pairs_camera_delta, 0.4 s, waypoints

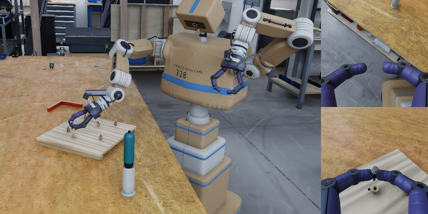R -374 81 1419, -75 58 -30, -55 -32 77, 2, tips 0 -10 130, 0 9 130. L 228 -50 1253, -36 93 -11, -81 -25 54, 23, tips 0 20 130, 0 -19 131. Base. Camera 1440, 5 -93 -35

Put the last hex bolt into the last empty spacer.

R: position x=-1 y=+3 z=+3 rotation rx=+0.0 ry=+0.0 rz=-0.1 grip=-2 thumb thumb_x=+0 thumb_y=+1 thumb_z=+0 index index_x=+0 index_y=-1 index_z=-1 | L: position x=+0 y=+0 z=+0 rotation rx=-0.1 ry=+0.0 rz=-0.1 grip=-1 thumb thumb_x=+0 thumb_y=+0 thumb_z=+0 index index_x=+0 index_y=+0 index_z=+0
